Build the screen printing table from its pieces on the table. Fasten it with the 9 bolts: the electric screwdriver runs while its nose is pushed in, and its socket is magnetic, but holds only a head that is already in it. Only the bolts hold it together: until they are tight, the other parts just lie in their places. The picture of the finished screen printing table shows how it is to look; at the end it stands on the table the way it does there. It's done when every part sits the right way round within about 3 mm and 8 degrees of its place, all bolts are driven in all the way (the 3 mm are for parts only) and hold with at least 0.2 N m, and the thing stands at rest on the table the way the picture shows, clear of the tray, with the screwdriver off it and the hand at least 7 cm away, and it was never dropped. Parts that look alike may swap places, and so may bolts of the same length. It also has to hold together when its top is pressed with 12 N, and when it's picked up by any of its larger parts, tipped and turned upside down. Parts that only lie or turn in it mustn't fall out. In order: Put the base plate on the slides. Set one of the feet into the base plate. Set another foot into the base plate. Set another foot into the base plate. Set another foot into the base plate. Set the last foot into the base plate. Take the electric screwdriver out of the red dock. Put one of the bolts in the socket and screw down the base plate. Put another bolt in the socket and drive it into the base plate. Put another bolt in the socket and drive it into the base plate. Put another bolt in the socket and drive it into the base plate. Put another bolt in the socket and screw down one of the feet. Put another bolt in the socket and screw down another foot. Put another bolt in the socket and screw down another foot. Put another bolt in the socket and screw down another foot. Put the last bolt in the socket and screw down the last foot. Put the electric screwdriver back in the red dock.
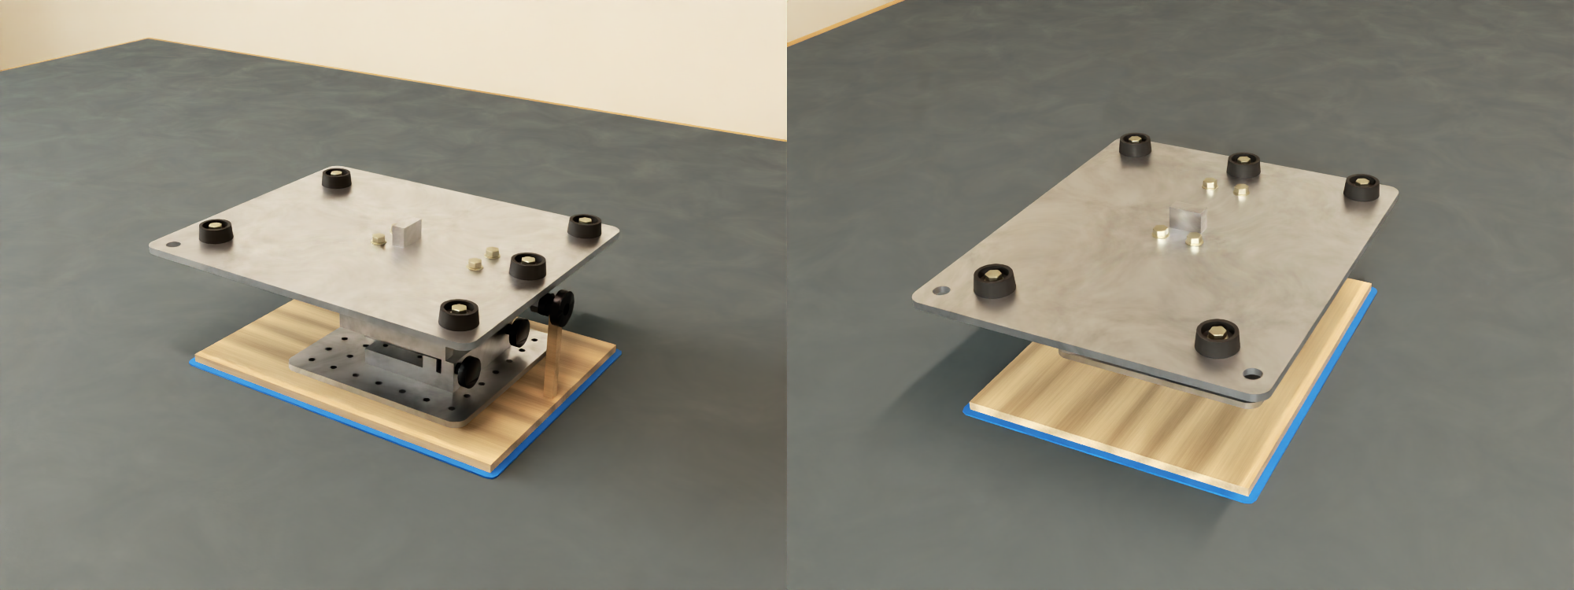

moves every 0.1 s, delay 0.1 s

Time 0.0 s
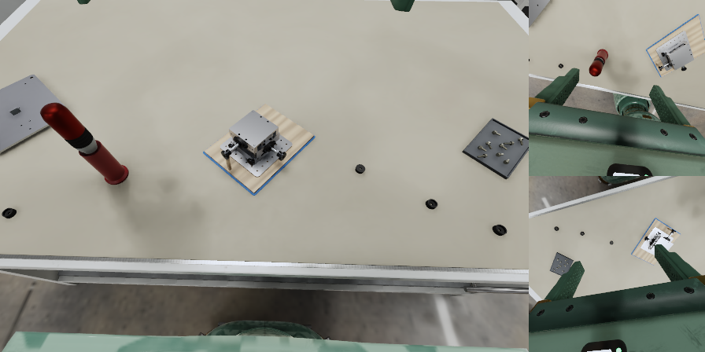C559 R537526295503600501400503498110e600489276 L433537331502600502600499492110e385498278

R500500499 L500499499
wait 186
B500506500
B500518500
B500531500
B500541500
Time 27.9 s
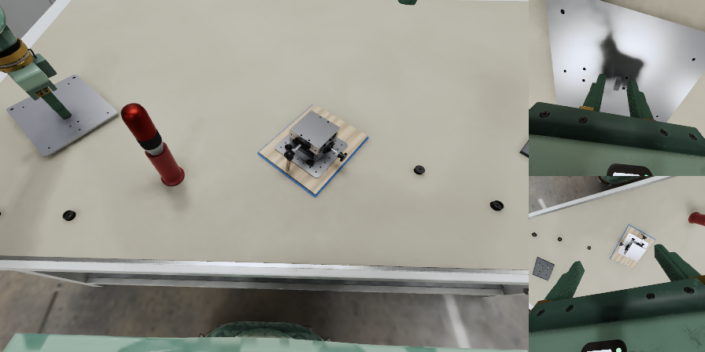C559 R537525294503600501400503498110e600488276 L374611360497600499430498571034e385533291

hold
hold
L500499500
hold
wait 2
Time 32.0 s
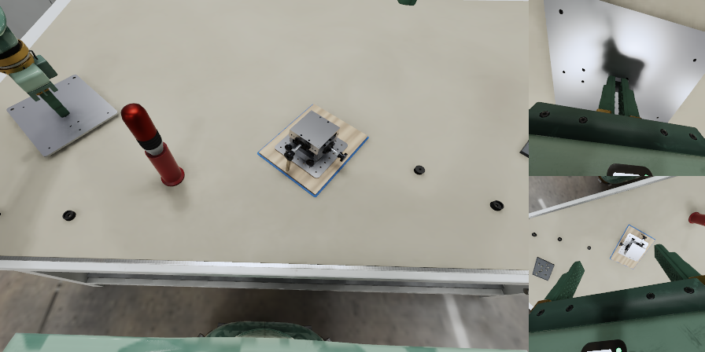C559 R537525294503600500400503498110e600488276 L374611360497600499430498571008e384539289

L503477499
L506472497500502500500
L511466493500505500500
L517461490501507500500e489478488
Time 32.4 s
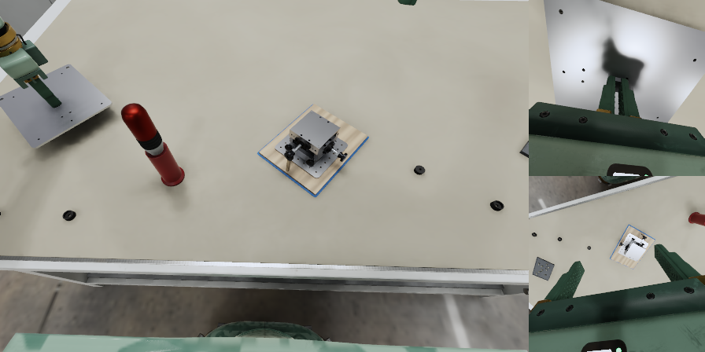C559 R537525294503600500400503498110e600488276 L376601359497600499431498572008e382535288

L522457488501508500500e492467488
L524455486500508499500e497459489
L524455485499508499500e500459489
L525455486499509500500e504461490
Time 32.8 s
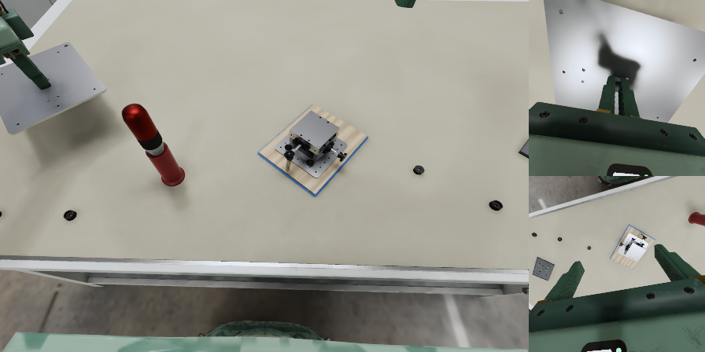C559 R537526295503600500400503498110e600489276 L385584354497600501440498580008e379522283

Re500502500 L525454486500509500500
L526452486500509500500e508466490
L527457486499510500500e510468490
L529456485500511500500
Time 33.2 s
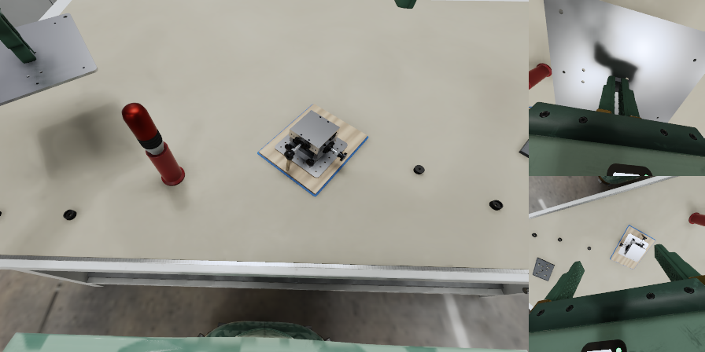C559 R537525294503600500400503498110e600488276 L396564348497600501451498587008e380507278

L532461479500512500500e508474489
L536467477500514500500
L540476477500515500500
L543483475500516500500
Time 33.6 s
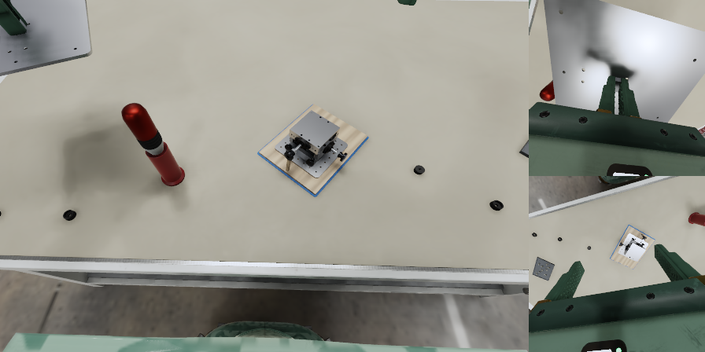C559 R537525294503600500400503498110e600488276 L410550341497600501469498595008e383495273

L545489473500517500500
L546494473500517500500
L547497474499517499500
L547497475499517499500
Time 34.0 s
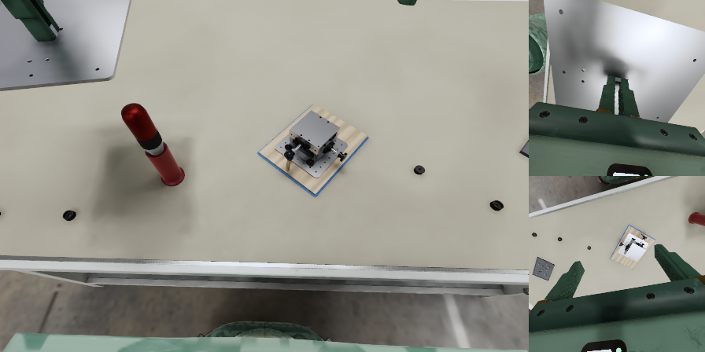C559 R537525294503600500400503498110e600488276 L430547330497600502493497600008e386490271

L547497475500517500500
L547498475500517500500e516493509
L547503474500517499500
L547508475500517499500
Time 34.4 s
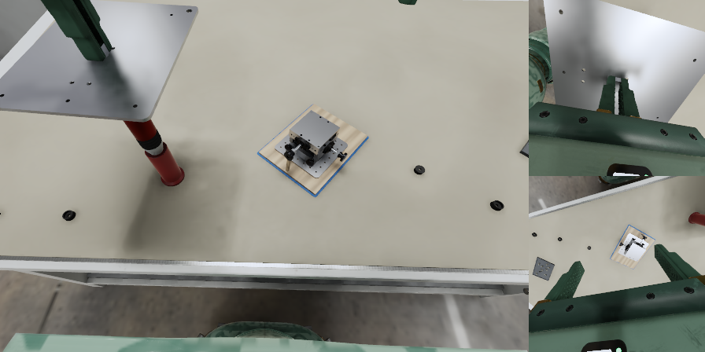C559 R537525294503600500400503498110e600488276 L450546320497600503519498598008e392486274

L545513476500516500500
L543518477500515500500
L539524477499515499500e526498517
L535529477499514499500
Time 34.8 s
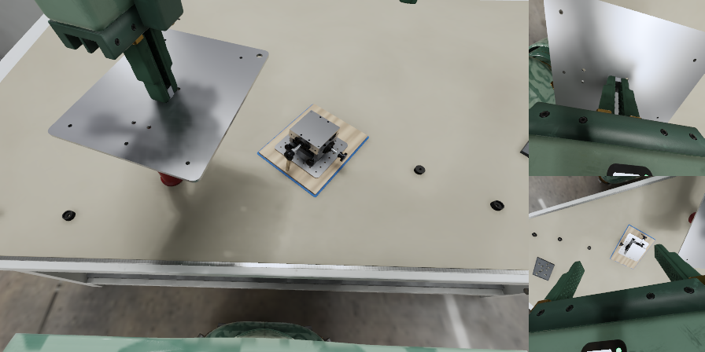C559 R537525294503600500400503498110e599488276 L469554310497600504541498591008e402484281

L532533479500512499500
L532537482500511499500
L532538483500511499500
L532537483500511499500e539511519
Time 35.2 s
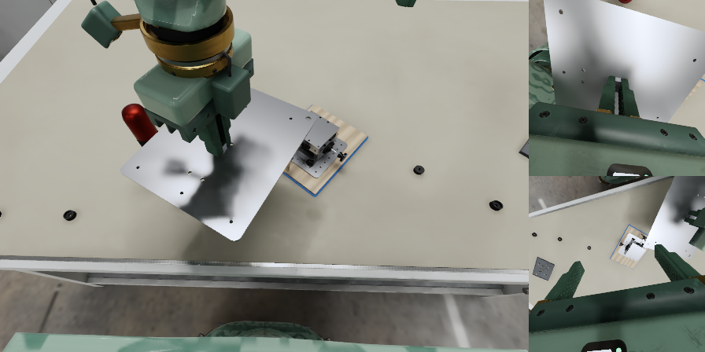C559 R537526294503600500400503498110e600488276 L483570302498600503557498582008e415487290

L529536483500511499500e543504511
L526534484500510500500
L520526488500508500500
L514517493500505499500e522505503
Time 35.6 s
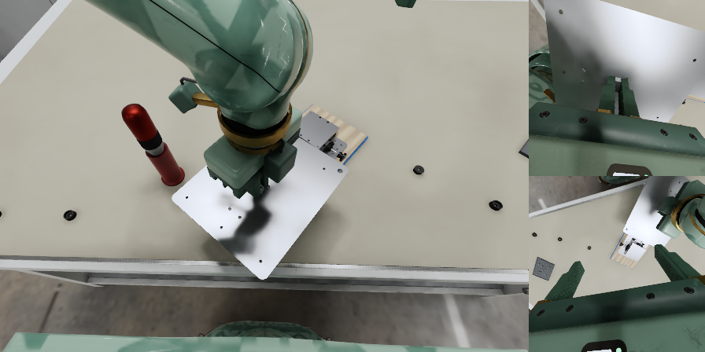C559 R537526294503600500400503498110e599489276 L495586296498600504569499572008e432491296

L507508496
L502501498500501499500
L501498499
hold
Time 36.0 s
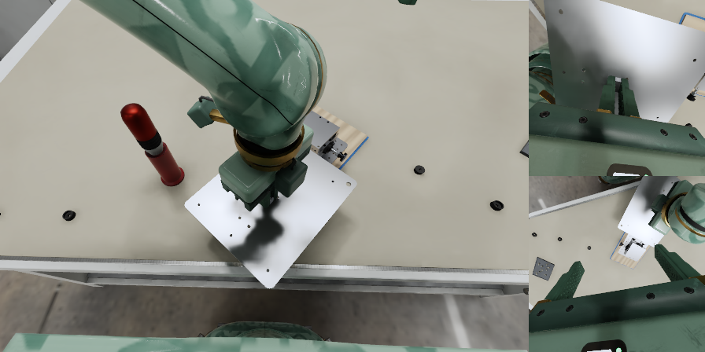C559 R537525294503600501400503498110e600488276 L498589295500600503572498570008e438492297

hold
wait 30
L501499501
L505500506
L510501512
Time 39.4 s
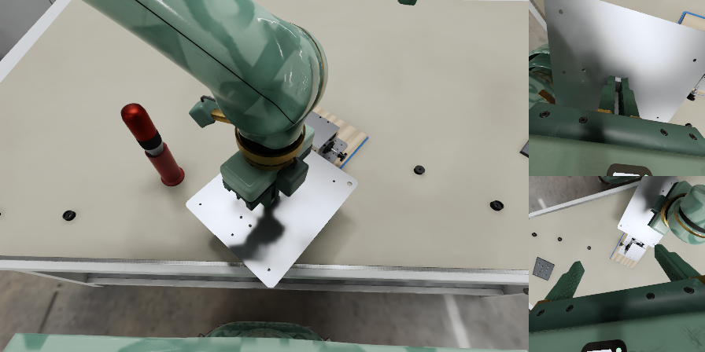C559 R537525294503600501400503498110e600488276 L499589295500600503572498570008e438492297

L516503520
L519504524
L517503520
L511501513
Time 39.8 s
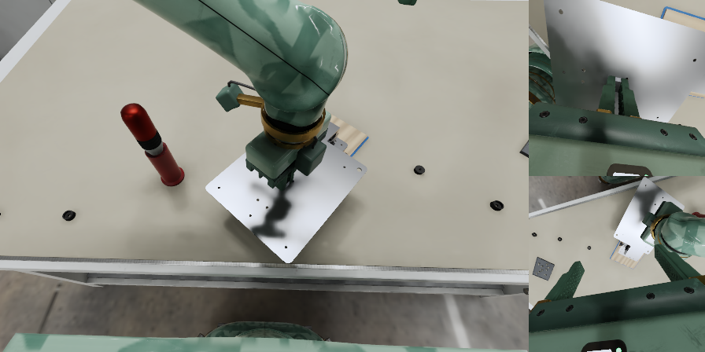C559 R537525294503600500400503498110e600488276 L505591304499600503572498570008e442497300

L505500506
hold
hold
hold
Le503495497
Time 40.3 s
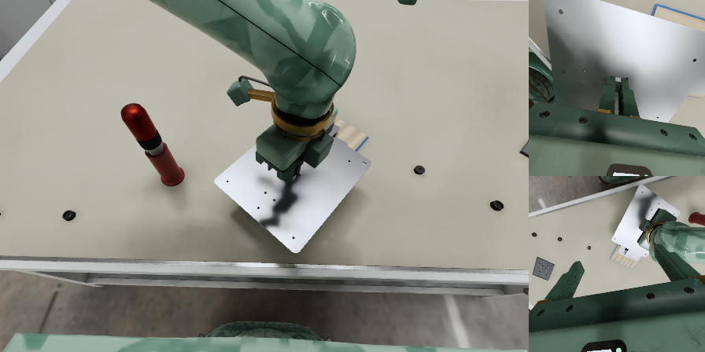C559 R537525294503600501400503498110e600488276 L507592307500600503572498570008e445499301

hold
hold
hold
hold
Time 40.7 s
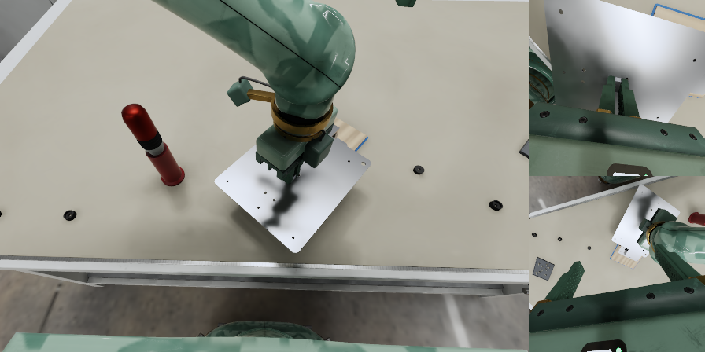C559 R537526294502600501400502498110e600489276 L507592307500600503572498570008e445498300

hold
hold
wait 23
L501498501
L504498507
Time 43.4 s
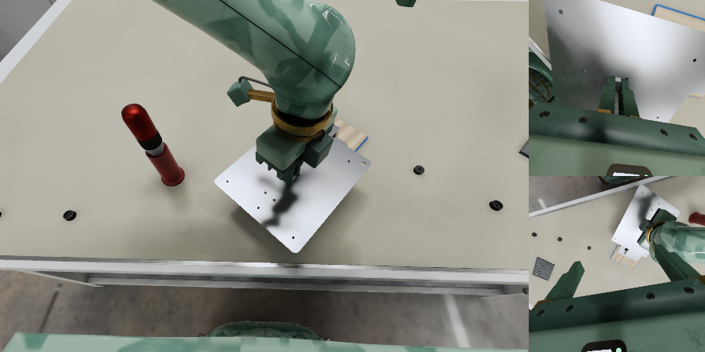C559 R537526294503600500400503498110e600489276 L507592307500600503572498570008e445498300

L508498515
L514498526
L519498535
L522498540
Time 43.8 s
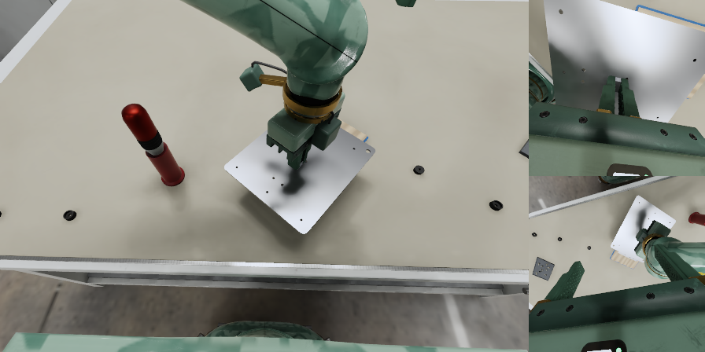C559 R537526294503600501400503498110e600488276 L512592316499600503572499570008e448502302

L523498542
L522497540
L519498536
L514499527
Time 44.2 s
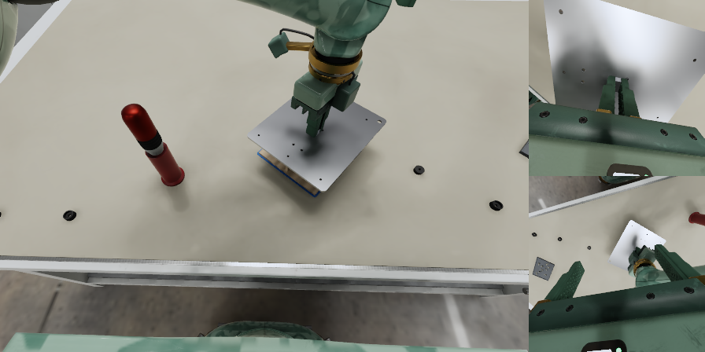C559 R537526294503600501400503498110e600488276 L521592333499600503572499570008e457512304

L509500517
L505502507
L502504502
L500503500
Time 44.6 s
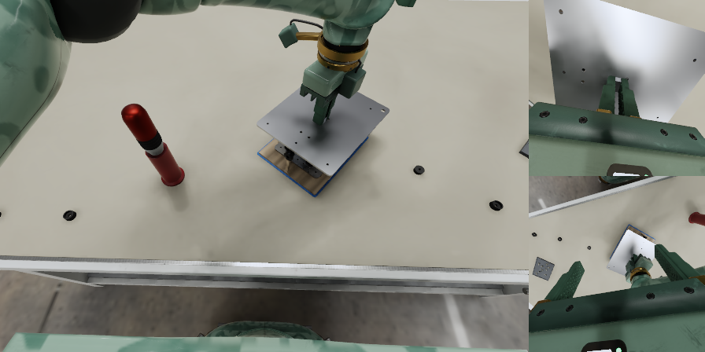C559 R537526294503600501400503498110e600488276 L524593340499600503572498570008e463518304

L500502499
L500501499
L500501499
hold
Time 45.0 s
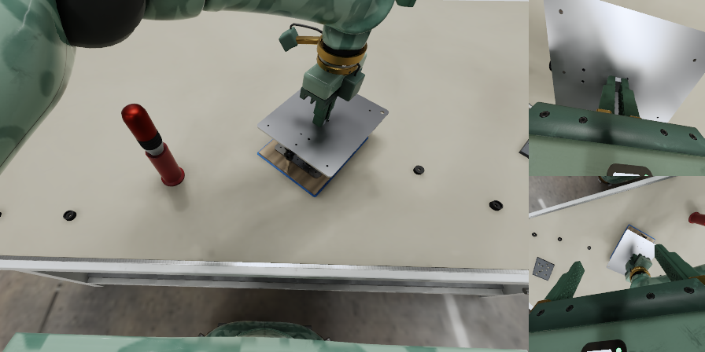C559 R537526294502600501400503498110e600489276 L525594340499600503571498570008e464519304

L499501499
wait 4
Le492517507
hold
hold
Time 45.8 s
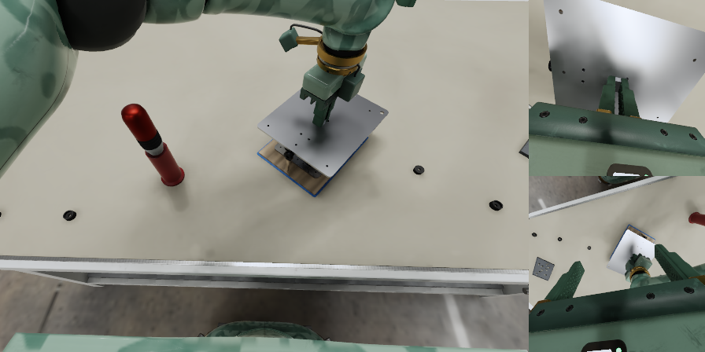C559 R537525294502600501400502498110e599488276 L524595340499600504572498570008e462522305

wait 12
L499500500
hold
L498500500
L498500499
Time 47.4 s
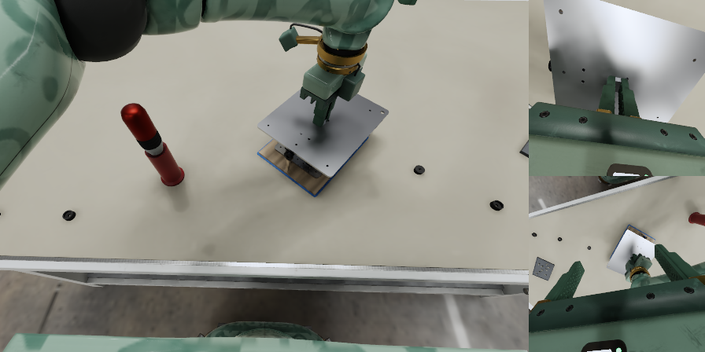C559 R537525294502600501400502498110e599488276 L525594340500600503571498570008e462523305

hold
L498500498
hold
L499500497
L500500497
L500500498
L501500498
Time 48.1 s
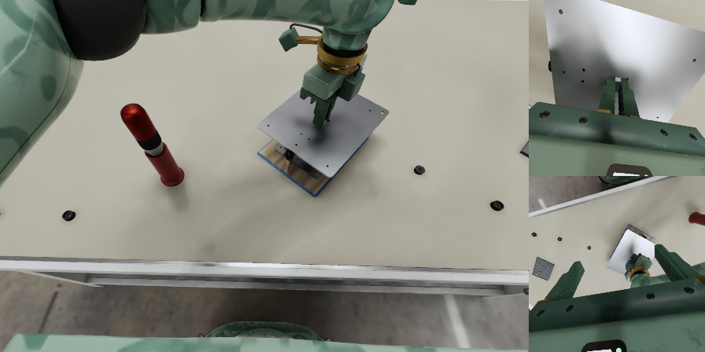C559 R537525294502600500400503498110e600488276 L525594340500600504572498570008e461523305

L500500499
L500500500
hold
L499500500
L499500500501499500500
L499500499501497500500
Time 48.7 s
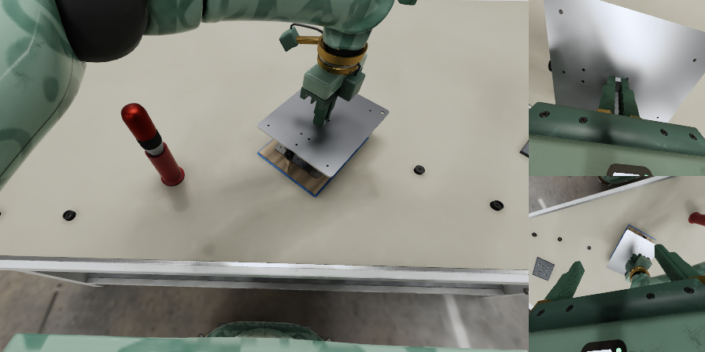C559 R537525294502600501400503498110e600488276 L525594340499600503571498570008e462523305

L499500499501498500500
L499500499500500500500
L499500499500502500500
L499500499500503500500
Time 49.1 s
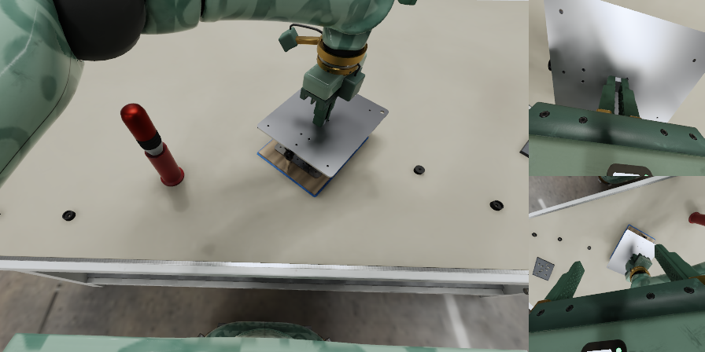C559 R537525294502600500400502498110e599488276 L525594340500600504571498570008e461523305

L499500499500501500500
L499500499500499500500
hold
hold
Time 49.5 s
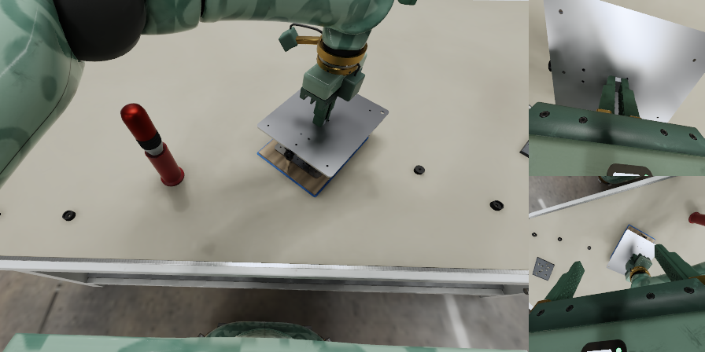C559 R537525294502600500400502498110e599488276 L525594340500600504571498570008e461523305

hold
hold
Le493524505
hold
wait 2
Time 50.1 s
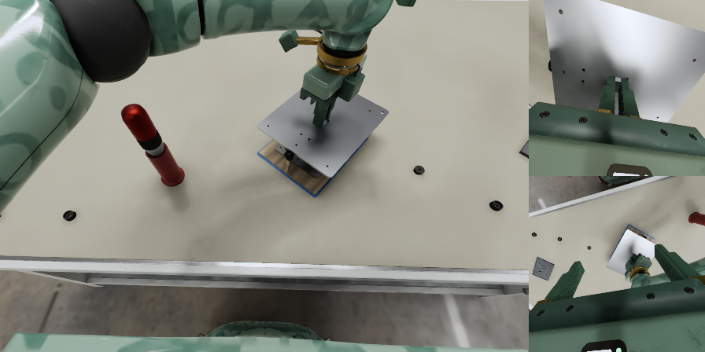C559 R537526294502600500400502498110e600488276 L525595340500600504571498570008e460529307

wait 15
L499499499
L500500499500500500527
hold
hold
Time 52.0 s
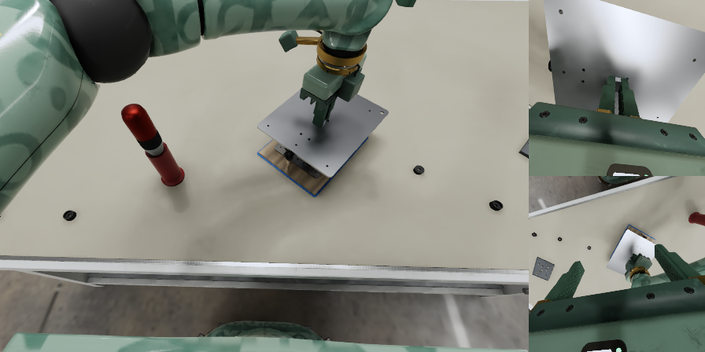C559 R537526294502600500400502498110e600489276 L525595340499600504571498570013e460530307

hold
hold
hold
L500499500
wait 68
L500497499
L499490500
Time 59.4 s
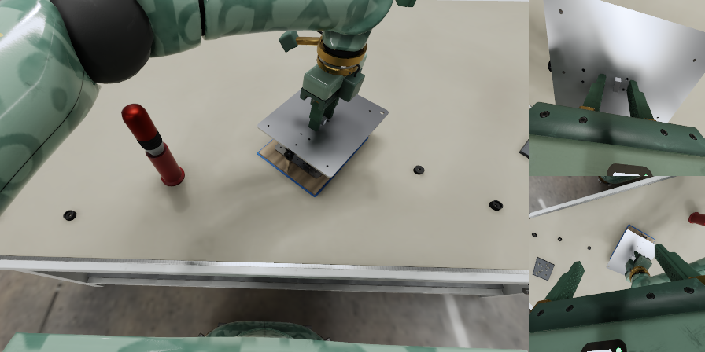C559 R537526294503600501400503498110e600489276 L525595340500600504571498570035e460530307

L496481499500501500505
L486471496501504500500
L474465494501507499496
L463465491501510498500
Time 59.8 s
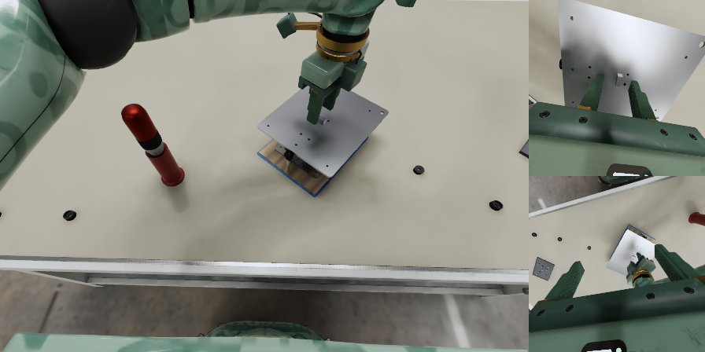C559 R537526294502600500400502498110e599489276 L522587340500600504573497568040e456525307

L457468490502512499500e448483503
L455470488502512499500
L455472487501512499500
L454474486501513500500
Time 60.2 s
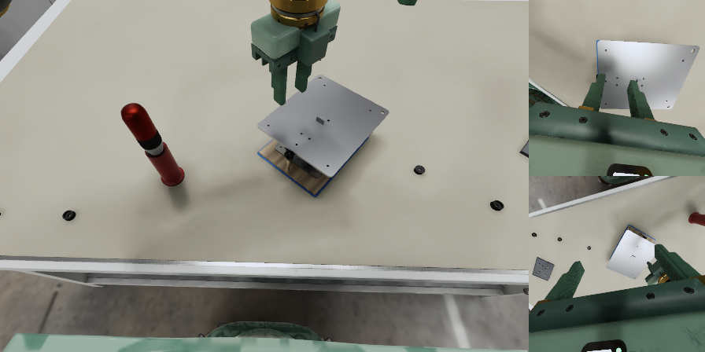C559 R537525294502600500400502498110e600488276 L505572335503600508583493555036e434516308

L454477485502513500500
L454481484502514499500
L453485484502514499500
L450489484502514500500e450506480
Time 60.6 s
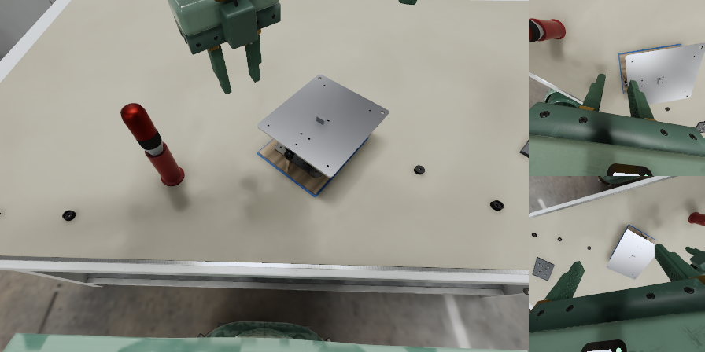C559 R537525294502600500400502498110e600488276 L486562329507599511592489537036e412512303

L448491484503515500500
L448496484503515500500
L449500484503515500500
L449501485503515501500
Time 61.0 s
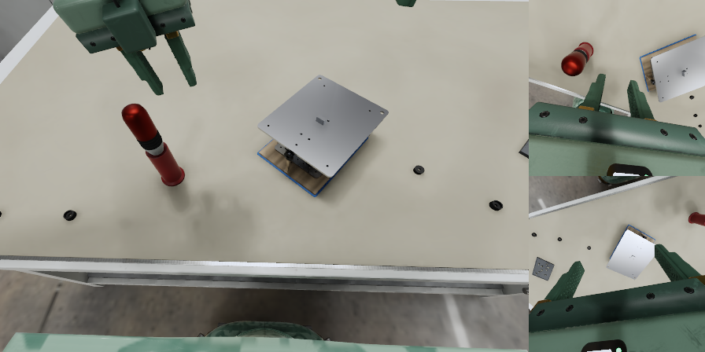C559 R537526294502600501400502498110e600489276 L465559322511598514598487516036e390516292

L449501485503514501500
L447501484503514501500
L445502484504515501500
L446503485504515501500
